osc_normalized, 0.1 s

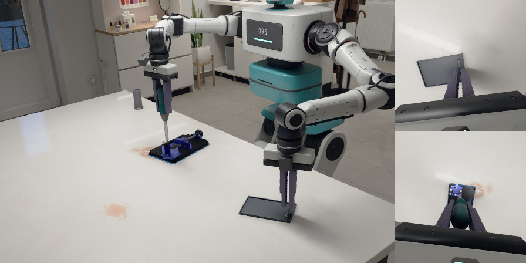R 534 -85 189, 0 0 -100, 26 -96 0, 35. L 446 466 39, 0 0 -100, -56 83 0, 9. Base. Camera 1173 1240 703, -46 -80 -38, -85 52 -6

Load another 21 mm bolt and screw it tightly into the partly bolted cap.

[0.004, 0.007, -0.006, 0.000, 0.000, 0.000, 0.61, 0.000, 0.000, 0.000, 0.000, 0.000, 0.000, 0.85, 0.000, 0.000, 0.000]
